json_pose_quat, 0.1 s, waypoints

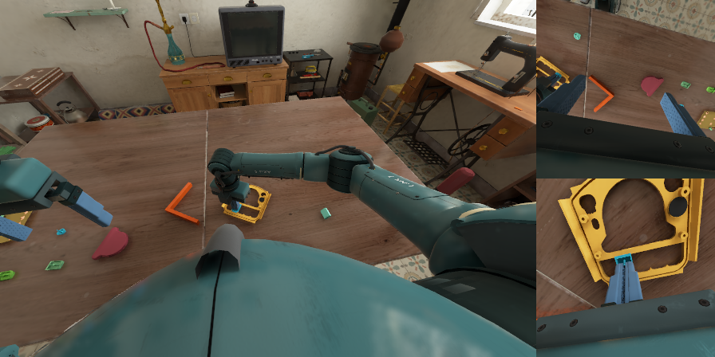R 441 33 29, -1 -2 -100, -51 -86 2, 2. L 289 284 300, 0 0 -100, 0 100 0, 110. Base. Camera 104 -15 568, 62 -12 -77, -20 -98 0
{"right": {"position": [0.441, 0.033, 0.029], "rotation": [0.008, 0.965, -0.264, -0.001], "gripper": 0.002}, "left": {"position": [0.289, 0.284, 0.300], "rotation": [0.000, 0.002, -1.000, 0.000], "gripper": 0.110}, "base": [0.000, 0.000, 0.000]}

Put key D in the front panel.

{"right": {"position": [0.441, 0.033, 0.026], "rotation": [0.008, 0.963, -0.268, -0.001], "gripper": 0.016}}
